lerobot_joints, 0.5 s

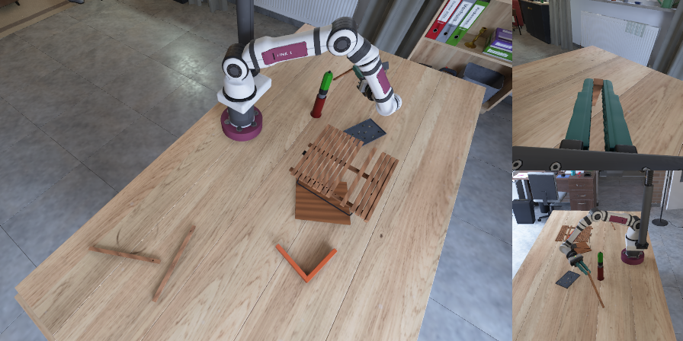R joints -24 63 75 32 115 1, 290 377 169, -65 74 -17, 75 66 -1, 11. Camera 410 -489 725, -28 41 -87, 82 57 0
{"j1.pos": -23.8, "j2.pos": 63.0, "j3.pos": 75.3, "j4.pos": 32.1, "j5.pos": 115.2, "j6.pos": 1.4, "grip.pos": 14}

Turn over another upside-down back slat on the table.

{"j1.pos": -29.5, "j2.pos": 46.7, "j3.pos": 82.2, "j4.pos": 17.0, "j5.pos": 77.0, "j6.pos": 35.7, "grip.pos": 10}
